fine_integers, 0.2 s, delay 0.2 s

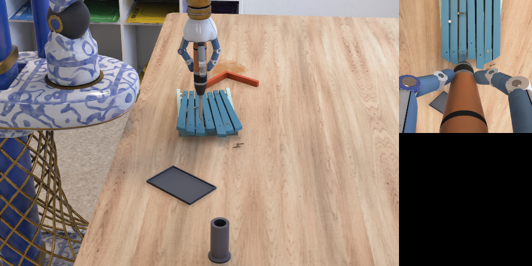R 410 -20 205, 3 6 -100, 92 -39 0, 29, tips 0 -25 145, 18 11 144, -18 12 144. Base. Camera 531 -1639 903, -7 87 -48, 100 8 0
41020,-1964,20476,-25872,-17202,-826,2883,0,-2504,14548,1788,1052,14399,-1751,1242,14446,0,0,0

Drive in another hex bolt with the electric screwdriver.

40918,-1580,20242,-25866,-17206,-828,1395,-100,-394,13615,-106,44,13299,598,-450,12801,1,12,0
